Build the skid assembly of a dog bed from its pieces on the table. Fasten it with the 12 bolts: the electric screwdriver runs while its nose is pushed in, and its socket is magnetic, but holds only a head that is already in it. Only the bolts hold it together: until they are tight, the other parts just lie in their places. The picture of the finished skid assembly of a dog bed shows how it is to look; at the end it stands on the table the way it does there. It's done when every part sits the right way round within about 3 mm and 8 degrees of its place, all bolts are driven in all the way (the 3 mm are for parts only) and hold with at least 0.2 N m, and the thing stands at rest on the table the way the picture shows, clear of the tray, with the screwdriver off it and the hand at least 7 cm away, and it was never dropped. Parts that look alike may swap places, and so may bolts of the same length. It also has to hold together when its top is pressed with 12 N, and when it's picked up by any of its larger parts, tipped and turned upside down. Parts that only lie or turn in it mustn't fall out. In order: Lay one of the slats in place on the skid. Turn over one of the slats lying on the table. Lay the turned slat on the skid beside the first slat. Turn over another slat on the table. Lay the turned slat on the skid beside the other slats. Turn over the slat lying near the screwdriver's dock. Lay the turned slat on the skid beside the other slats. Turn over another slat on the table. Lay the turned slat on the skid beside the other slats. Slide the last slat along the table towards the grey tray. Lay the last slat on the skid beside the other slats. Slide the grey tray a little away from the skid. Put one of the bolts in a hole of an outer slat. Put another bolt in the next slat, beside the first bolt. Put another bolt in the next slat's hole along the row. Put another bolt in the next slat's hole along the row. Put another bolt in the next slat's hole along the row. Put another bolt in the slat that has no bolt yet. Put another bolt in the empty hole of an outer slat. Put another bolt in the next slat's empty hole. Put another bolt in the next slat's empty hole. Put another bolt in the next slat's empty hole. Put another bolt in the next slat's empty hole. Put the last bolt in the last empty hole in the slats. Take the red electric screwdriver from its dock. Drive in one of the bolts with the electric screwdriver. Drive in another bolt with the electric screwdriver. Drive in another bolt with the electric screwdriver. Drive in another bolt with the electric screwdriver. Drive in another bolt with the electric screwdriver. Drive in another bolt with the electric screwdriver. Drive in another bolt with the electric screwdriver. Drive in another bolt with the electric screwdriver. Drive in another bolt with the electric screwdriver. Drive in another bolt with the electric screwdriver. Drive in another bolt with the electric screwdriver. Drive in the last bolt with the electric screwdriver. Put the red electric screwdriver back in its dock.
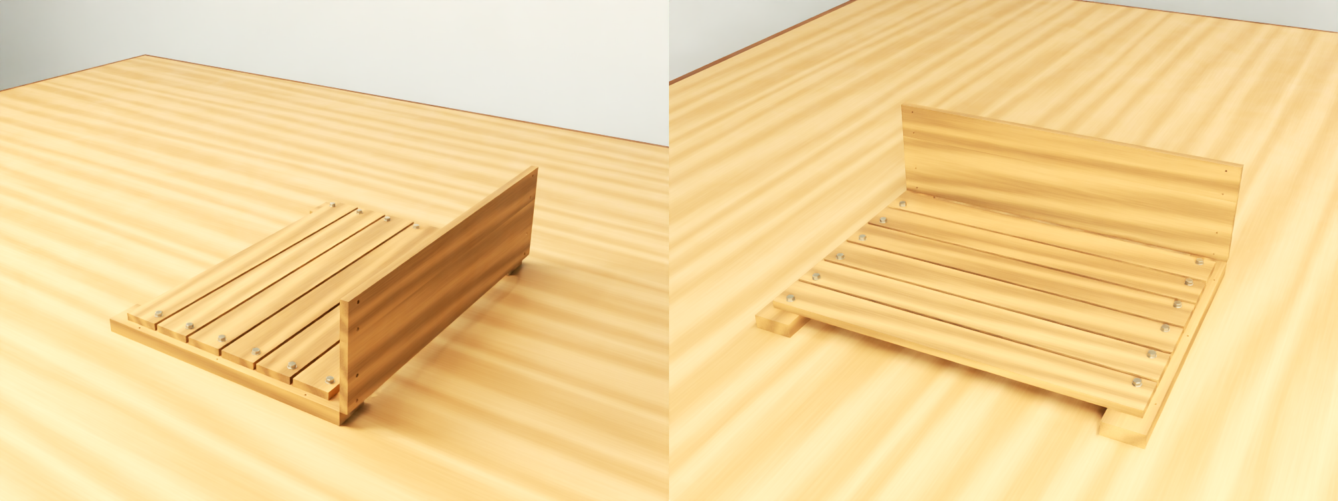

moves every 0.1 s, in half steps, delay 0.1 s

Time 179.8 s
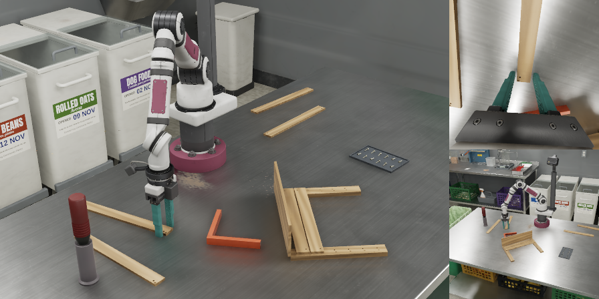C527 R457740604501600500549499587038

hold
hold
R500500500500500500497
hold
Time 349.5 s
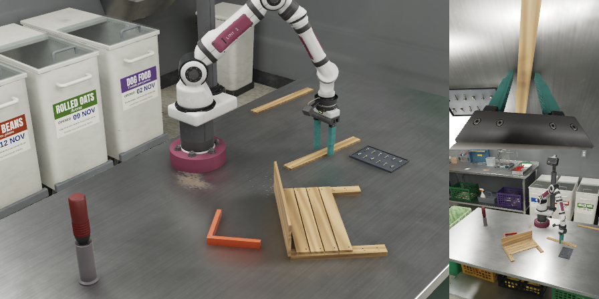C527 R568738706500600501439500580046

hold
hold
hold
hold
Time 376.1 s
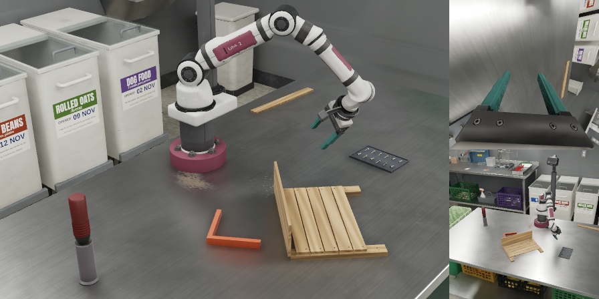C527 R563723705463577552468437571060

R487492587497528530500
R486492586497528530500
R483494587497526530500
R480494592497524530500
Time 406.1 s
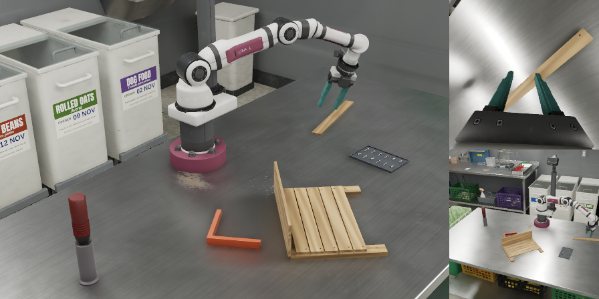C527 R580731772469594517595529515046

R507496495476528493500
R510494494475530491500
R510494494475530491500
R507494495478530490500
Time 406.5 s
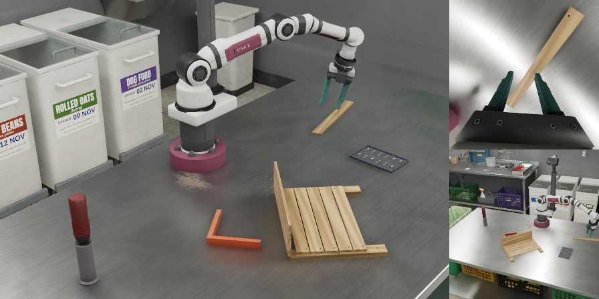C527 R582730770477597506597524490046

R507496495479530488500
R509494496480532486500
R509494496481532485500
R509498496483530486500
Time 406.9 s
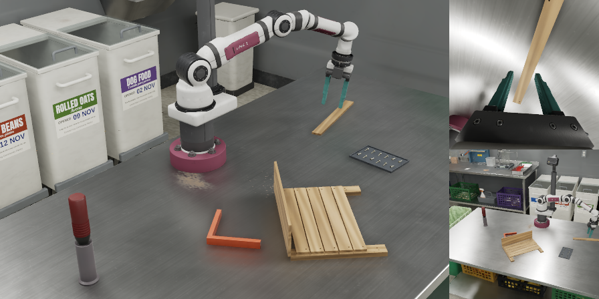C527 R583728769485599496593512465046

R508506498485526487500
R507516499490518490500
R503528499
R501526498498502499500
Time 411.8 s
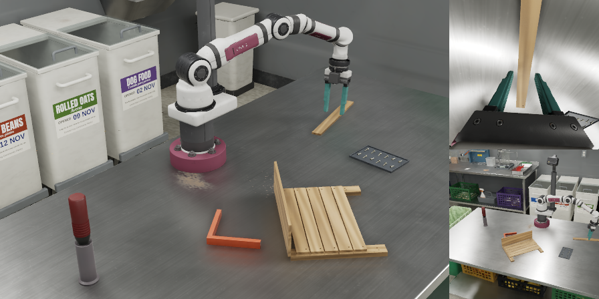C527 R585735768492599488586501450046

R500518500
R502512501501500498480
hold
hold
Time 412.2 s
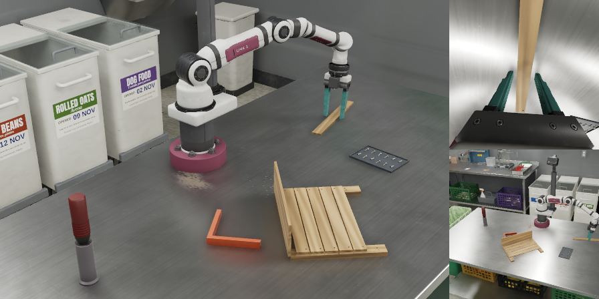C527 R585739768492599488586501450046

hold
hold
hold
R500500500500500500495
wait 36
R500498500
R500482500
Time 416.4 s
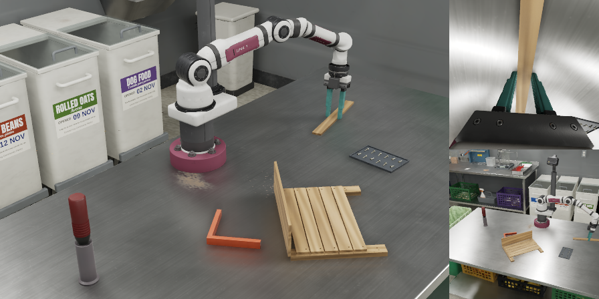C527 R585739769492599488586500450030

R502464497
R504460465500496500500
R507468426501492503500
R506478400500490504500
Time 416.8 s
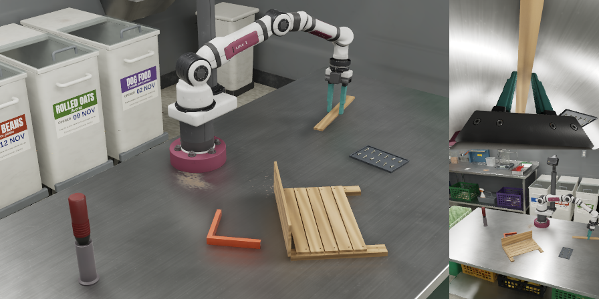C527 R585733764493599488587500451030

R502486391499490506500
R498492386500488504500
R495494382500488504500
R493494383500488504500
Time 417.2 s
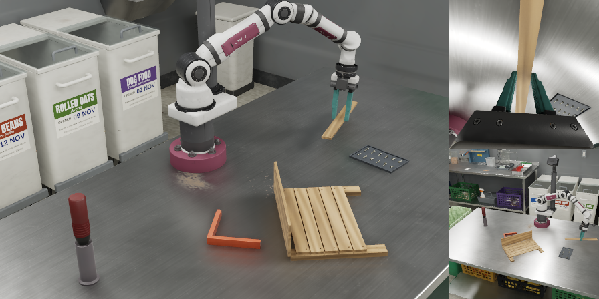C527 R586730741492599489591503458030

R494494384500488504500
R495494387499488506500
R495494387499488506500
R493492386498488503500
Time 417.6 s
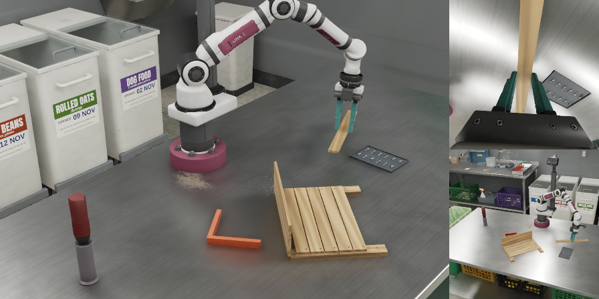C527 R585729718489599490594507466030

R493492386498488503500
R496492385500488504500
R498494386499488506500
R496496385497488505500
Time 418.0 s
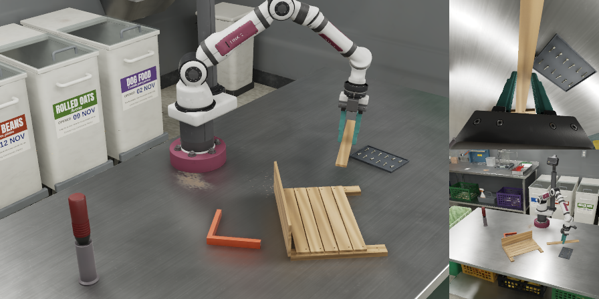C527 R584727694488599490596509475030

R496496385498488503500
R496494385498488503500
R497494383498488503500
R499494384498488503500
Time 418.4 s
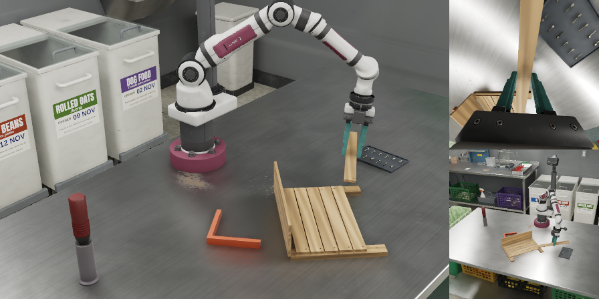C527 R584726671486598489598512483030

R500494383498488503500
R502494384498488503500
R502492384497488505500
R501494385497488505500
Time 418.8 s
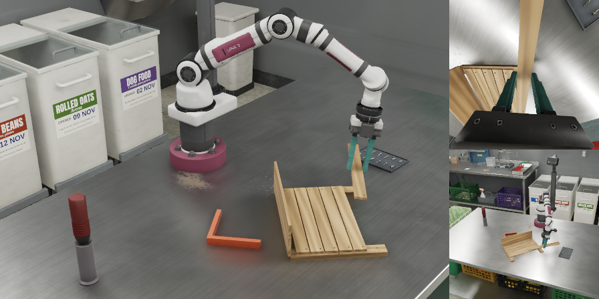C527 R584725647485598488599515491030

R500494383498488503500
R497496383498488503500
R492498385498488503500
R488512404498490503500
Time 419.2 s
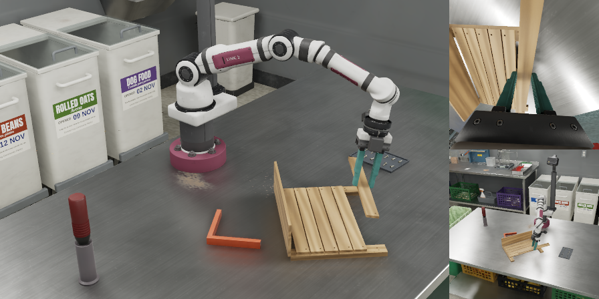C527 R583723623482598487598518500030

R487528426497492501500
R489538455
R493540480
R498526495
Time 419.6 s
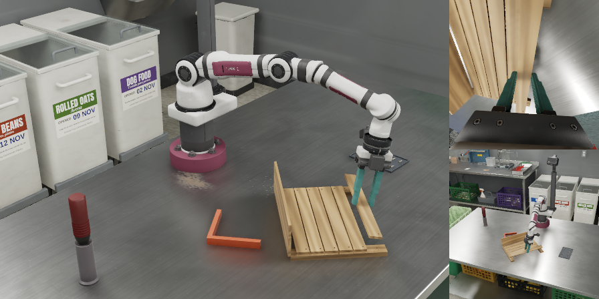C527 R581729610482597485598518504030

R500512500
R502502501500500500500
hold
hold
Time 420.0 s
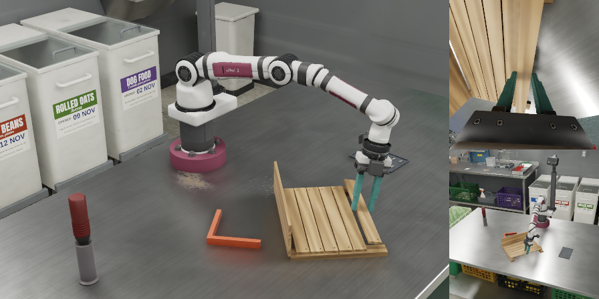C527 R581732610482597485598518504030

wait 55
R498502499
R499508497
R499512497499500502500
R500514500
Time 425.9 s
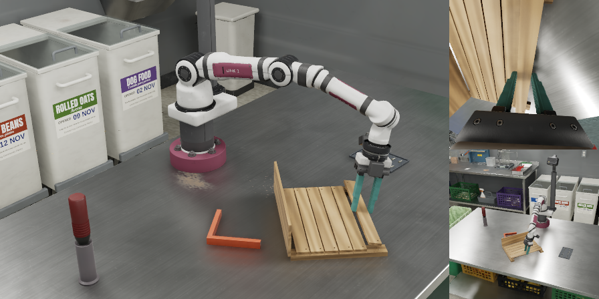C527 R581733610482597485598519504030

R500514500
R500510500
R500508500500500500514
R500504500500500500505
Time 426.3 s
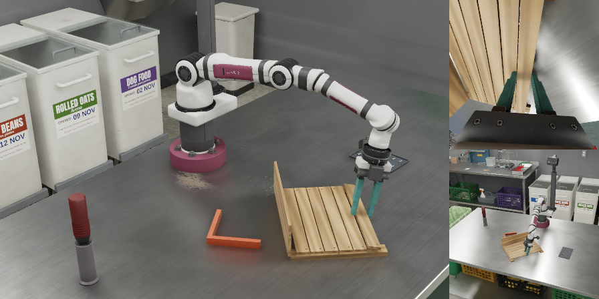C527 R580735610481597485598519504030

hold
hold
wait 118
R502494501
R503476502
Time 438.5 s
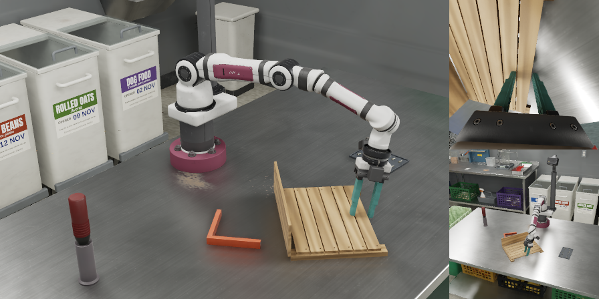C527 R580736610481597485598519504035

R508462514502498501500
R521466544504490500500
R534478574508484502474
R539488593510480503500
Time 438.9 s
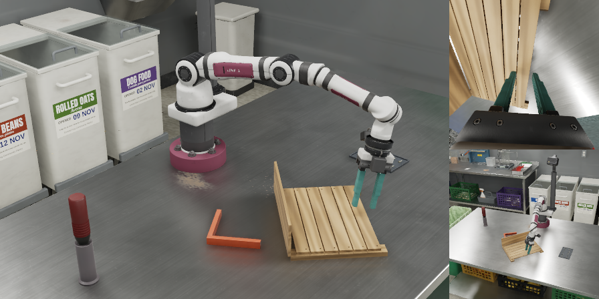C527 R583730614482597485598519507035

R540496601511478501500
R540500603511476501500
R540502603511476501500
R539500605510476499500
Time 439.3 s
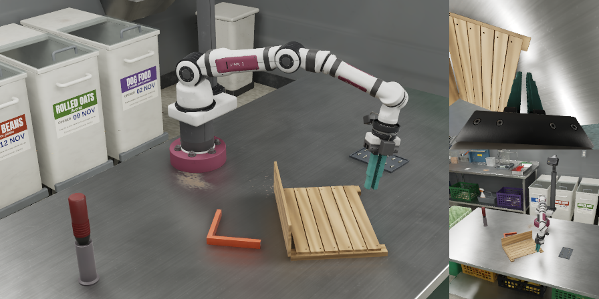C527 R591728634482598488595520524009

R539500605509476496500
R539500605509476496500
R540500603509476496500
R540500603510478494500
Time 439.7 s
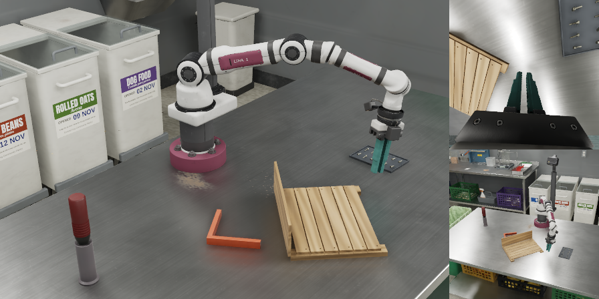C527 R600728656486599491590517541009

R540500603508478493500
R540500603508476491500
R540502603508476491500
R539502605509478489500
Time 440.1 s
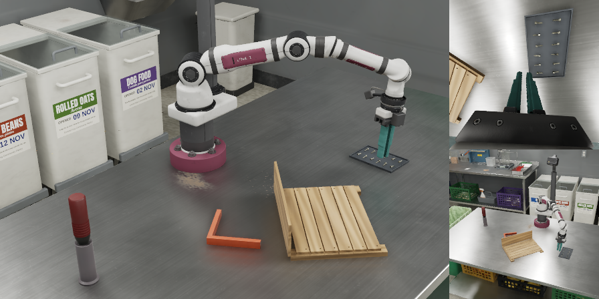C527 R608728678491599494582511557009

R536508599508480491500
R522524579507484495500
R511534554505488498500
R514524528505494496500
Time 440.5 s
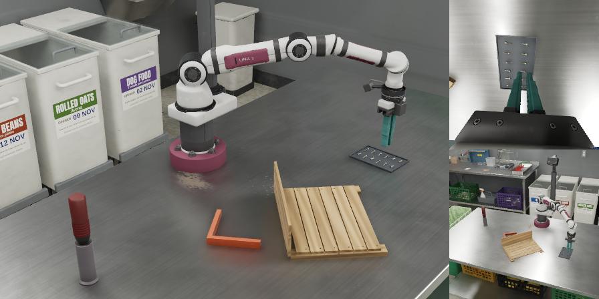C527 R614730698497600498573504568009

R520510509502498492500
R516502500
hold
hold
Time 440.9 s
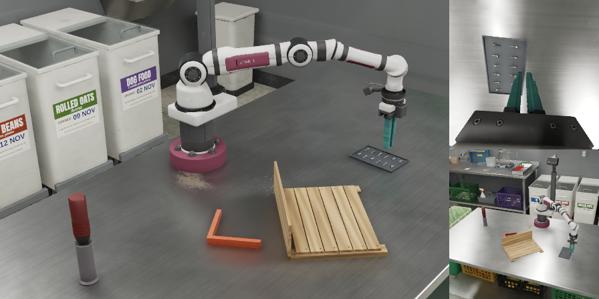C527 R617733702500600499571501570009

hold
hold
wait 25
R500504500
R500510500
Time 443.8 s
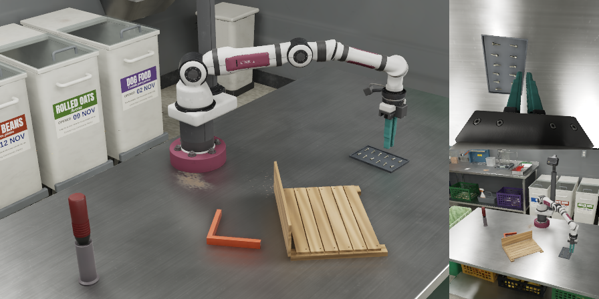C527 R617733702500600500571500570009

R500518500
R500522500
R500520500
R500516500
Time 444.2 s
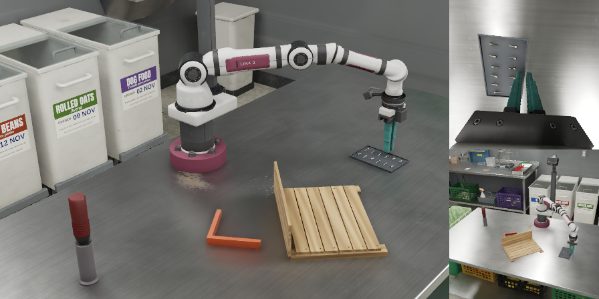C527 R617737702500600500571500570009

R500512500500502500491
hold
hold
hold
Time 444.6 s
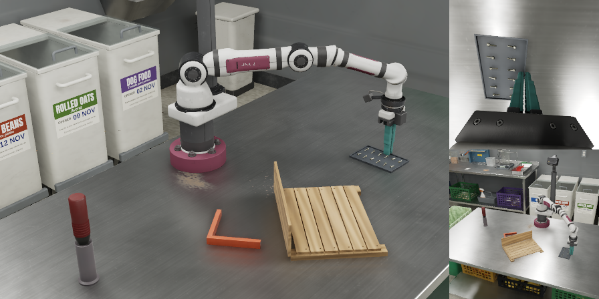C527 R617739702500600500572500570003

hold
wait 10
R499502502500500500500
R494500510500494500500
R487500523500486500500
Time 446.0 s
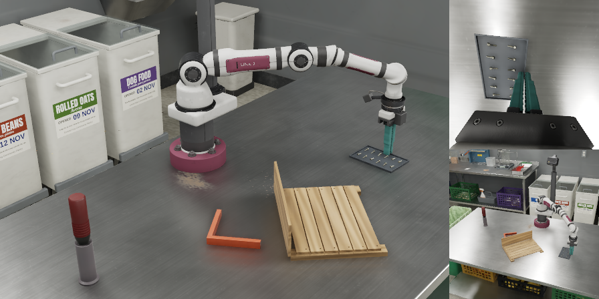C527 R617739702500600500571500570003

R481500533500482500500
R478500538502480501500
R477500540502480504500
R478500538502480504500
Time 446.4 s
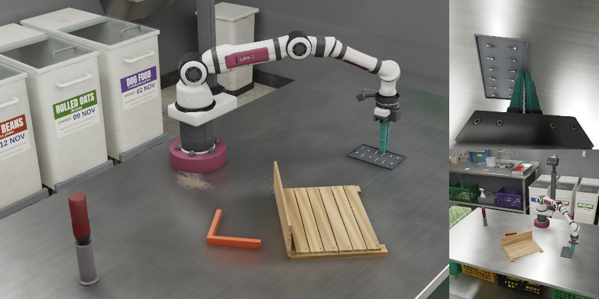C527 R614739707502600499561500579003

R478500538502482504500
R478500538502482501500
R478500538502484501500
R476500539502484504500
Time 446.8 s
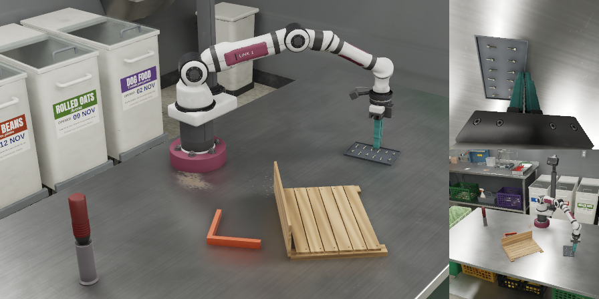C527 R611739714502600498550500587003

R476500539502484504500
R478500538503484502514
R486500529502490501507
hold
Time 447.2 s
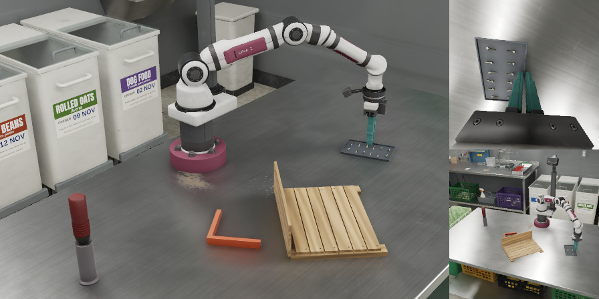C527 R607739721501600499540501592013

R499500502502498501500
R500500500
hold
hold
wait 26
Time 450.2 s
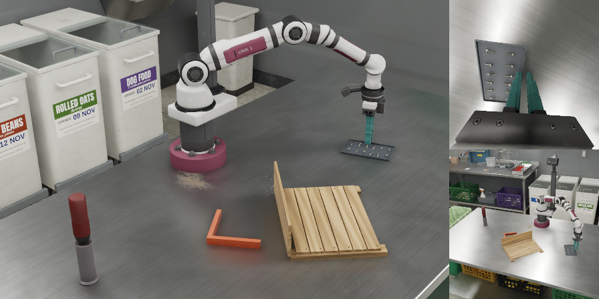C527 R606739721500600499539501592010

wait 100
R501496503
R501484503500502500500
R500470500500506500500
R500470500497516501500
R499480497495528502500
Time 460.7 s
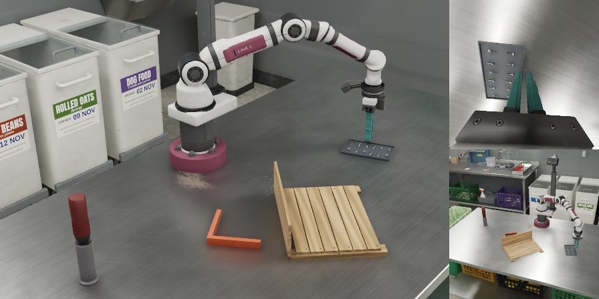C527 R606735721500600499542501591009

R499490497495534502500
R499494497493536501500
R498494496493536501500
R499494497493536501500
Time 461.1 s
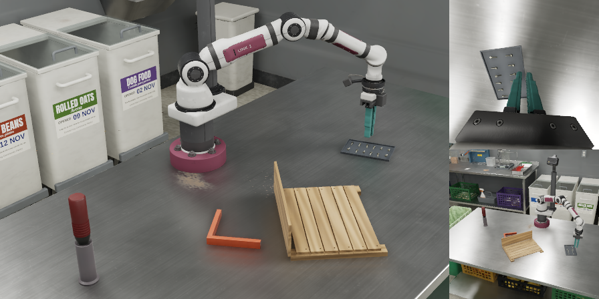C527 R606733720499600495560505580009

R499494497493536501500
R499494497492536498500
R498494495492536498500
R498494496492536498500
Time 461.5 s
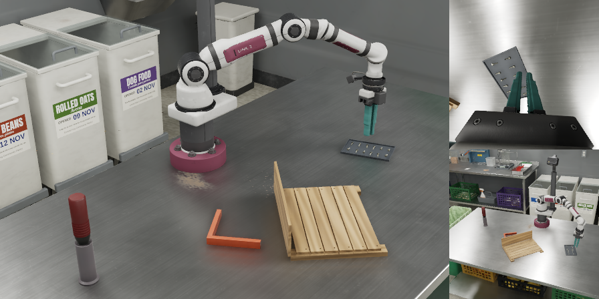C527 R606732719497599489581509558009

R499494497492536498500
R499494497490536497500
R498494496491536495500
R499494497491536495500
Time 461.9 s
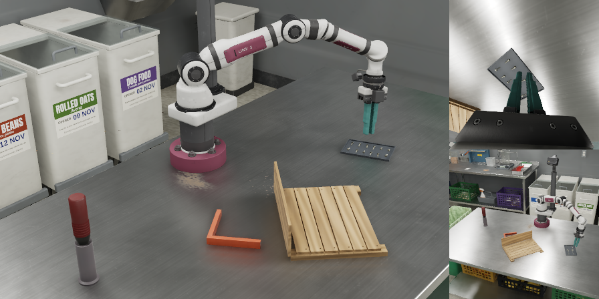C527 R605730718495599484593510534009

R500494496491536495500
R500494496491536495500
R500492496492534493500
R499494497492534493500
